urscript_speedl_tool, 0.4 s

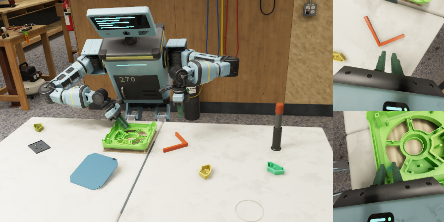R -279 821 1599, 57 81 -12, -21 0 -98, 20. L 25 710 1467, 1 100 0, 21 -1 98, 16. Base. Camera 868, -3 42 91, 100 7 0

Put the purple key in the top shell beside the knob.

speedl(in_tool([0.000, 0.000, 0.000, 0.00, 0.00, 0.00]), a=5) # right
rq_move(230) # right
speedl(in_tool([0.000, 0.000, 0.000, 0.00, 0.00, 0.00]), a=5) # left
rq_move(218) # left
set_base([0.000, 0.000, 0.000])
